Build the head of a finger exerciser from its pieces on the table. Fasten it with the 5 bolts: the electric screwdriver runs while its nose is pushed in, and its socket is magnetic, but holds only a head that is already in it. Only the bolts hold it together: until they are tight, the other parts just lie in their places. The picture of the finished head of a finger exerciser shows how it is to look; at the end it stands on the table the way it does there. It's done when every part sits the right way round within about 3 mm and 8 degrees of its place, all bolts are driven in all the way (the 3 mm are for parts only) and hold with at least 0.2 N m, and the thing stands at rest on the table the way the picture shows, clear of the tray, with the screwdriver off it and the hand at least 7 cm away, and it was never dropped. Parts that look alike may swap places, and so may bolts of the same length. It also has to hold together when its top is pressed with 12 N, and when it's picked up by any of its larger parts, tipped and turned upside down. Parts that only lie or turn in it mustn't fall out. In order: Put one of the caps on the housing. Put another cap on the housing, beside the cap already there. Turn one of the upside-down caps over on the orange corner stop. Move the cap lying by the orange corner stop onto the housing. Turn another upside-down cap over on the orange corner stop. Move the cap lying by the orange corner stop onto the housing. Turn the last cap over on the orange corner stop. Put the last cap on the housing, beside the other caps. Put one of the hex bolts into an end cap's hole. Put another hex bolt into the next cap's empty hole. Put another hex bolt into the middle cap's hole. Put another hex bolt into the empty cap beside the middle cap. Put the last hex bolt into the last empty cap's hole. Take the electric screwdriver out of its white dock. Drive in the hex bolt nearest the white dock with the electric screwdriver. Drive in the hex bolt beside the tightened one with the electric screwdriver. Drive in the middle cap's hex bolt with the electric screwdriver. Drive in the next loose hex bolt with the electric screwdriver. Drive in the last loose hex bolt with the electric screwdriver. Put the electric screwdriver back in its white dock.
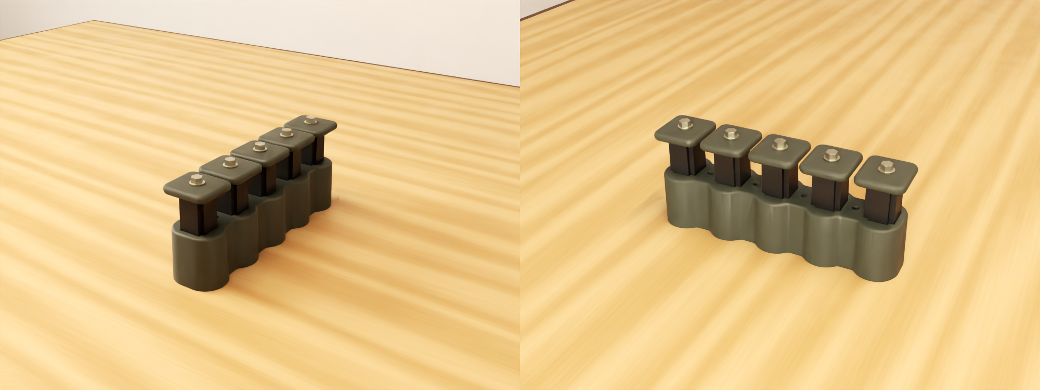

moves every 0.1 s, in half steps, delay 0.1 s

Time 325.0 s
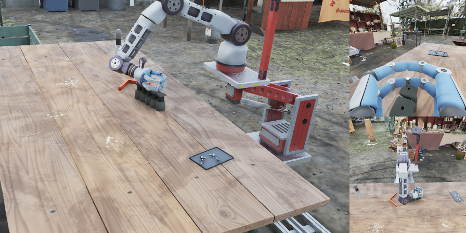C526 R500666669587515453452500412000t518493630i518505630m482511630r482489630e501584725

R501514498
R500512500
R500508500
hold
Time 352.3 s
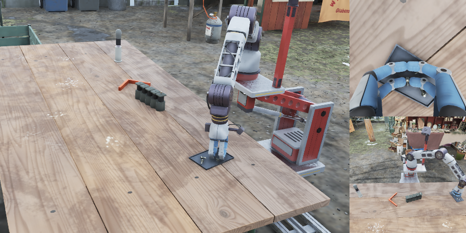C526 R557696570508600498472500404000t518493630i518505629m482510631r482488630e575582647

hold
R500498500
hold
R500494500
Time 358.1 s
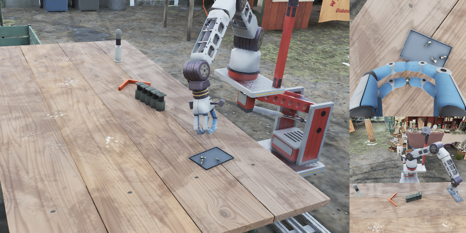C526 R545679588528595486455500411000t518493630i518505629m482510631r482488631e563563663

R464482561489516482500
R462482560489516482500
R464484556490514482500
R462484555490514484500
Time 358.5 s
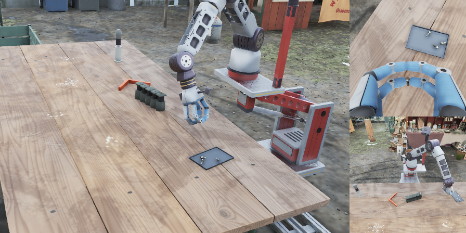C526 R537675601539588473444500417000t518493630i518505629m482510631r482488631e553556675

R466484557488514483500
R466486557488516483500
R466486557488514483500
R466486557487514485500
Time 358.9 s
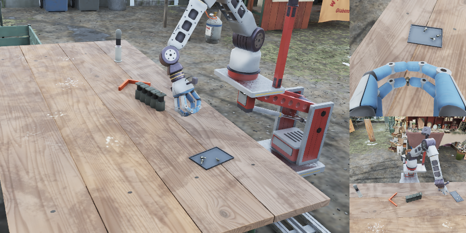C526 R531672611544582463436500423000t518493630i518505629m482510631r482488631e548553682

R466484555487514485500
R468482556487514485500
R466486555486516487500
R466490557484516486500
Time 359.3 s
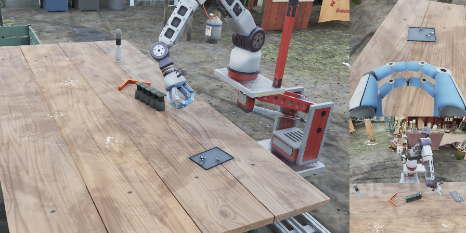C526 R524668622548573451429500430000t518493630i518505629m482510631r482488631e542551691

R467494560484516486500
R464494561484516486500
R464492565482516485500
R465492568482516485500
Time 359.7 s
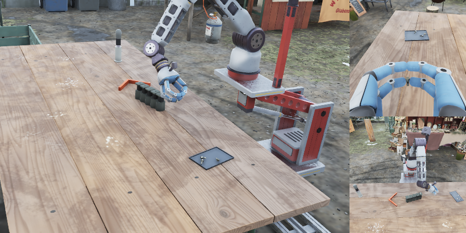C526 R517666633548562438421500439000t518493630i518505629m482510631r482488631e535551701

R464494569482516487500
R462496569481516489500
R460498570479518488500
R457498571479518488500
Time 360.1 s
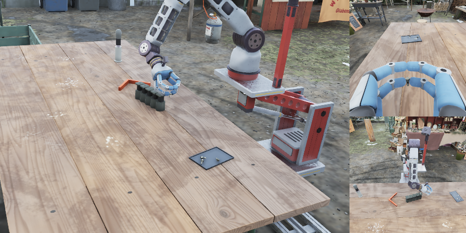C526 R509664647545549425414500448000t518493630i518505629m482510631r482488631e528554712

R456500572477518487500
R458504573476518489500
R461508572478518490500
R465510568480516491500
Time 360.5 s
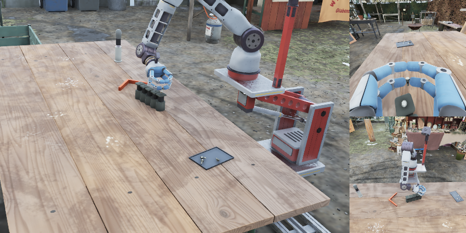C526 R499664663537531412408500461000t518493630i518505629m482510631r482488631e517562727

R468510560481514494500
R476510548485512495500
R483508534490508498500
R491506520495504498500
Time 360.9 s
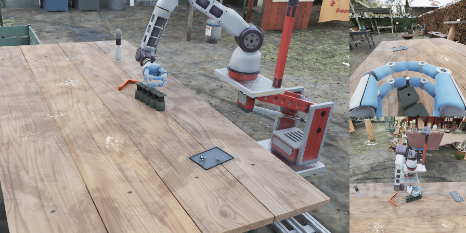C526 R493665673530519406405500470000t518493630i518505629m482510631r482488631e513567735

hold
hold
hold
hold
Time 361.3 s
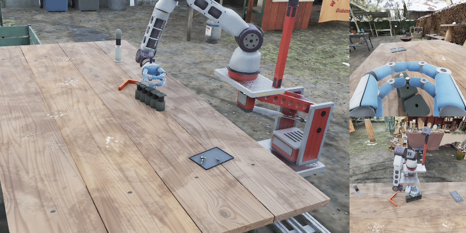C526 R492666676528516406404500471000t518493630i518505629m482510631r482488631e512569737

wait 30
R500502500498500499500
R501506498
R499510497497502497500
R501510498
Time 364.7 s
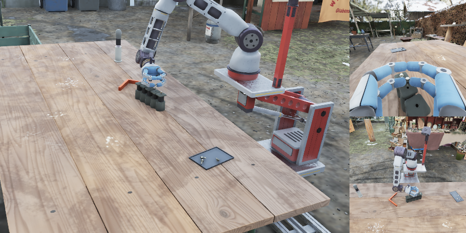C526 R492666675528516405404501471000t518493630i518505629m482510631r482488631e511570737

R500510500
R500506500
hold
R500502500
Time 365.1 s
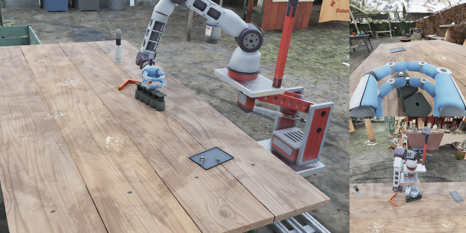C526 R492668675528514405404502472000t518493630i518505629m482510631r482488631e510572736

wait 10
R500500500499500497500
R500502500500500496500
hold
R500502500
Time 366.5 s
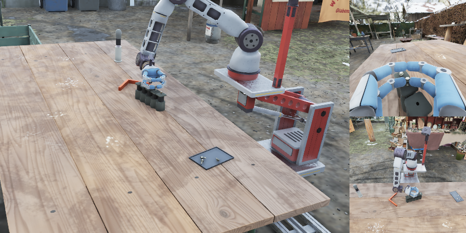C526 R492669675528514405404503472000t518493630i518505629m482510631r482488631e510572736

R500502500498500499500
R500504500496500498500
R500504500496502498500
R500504500496502498500
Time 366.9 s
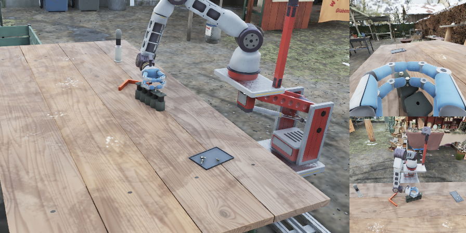C526 R492669675528512405404504472000t518493630i518505629m482510631r482488631e509573737

hold
hold
hold
hold
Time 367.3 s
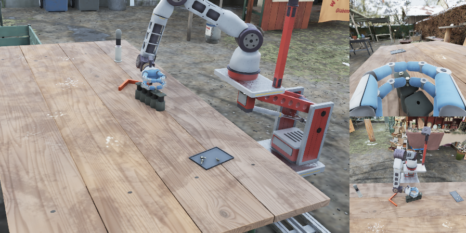C526 R492669675527511404404504473000t518493630i518505629m482510631r482488631e509574737

hold
hold
hold
hold
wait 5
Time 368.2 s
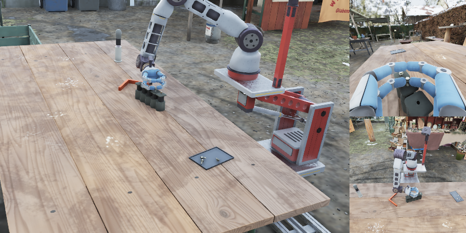C526 R492669675527511404404504473000t518493630i518505629m482510631r482488631e509574737

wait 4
R500502500
R500504500498500499500
R500506500
R500506500496500498500
R500504500
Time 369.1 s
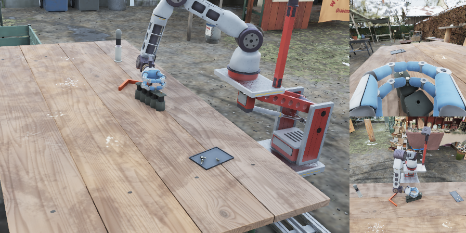C526 R492670675527510404404504473000t518493630i518505629m482510631r482488631e508575737

R500506500
hold
hold
Rt500501499i500498498m500495497r500505497
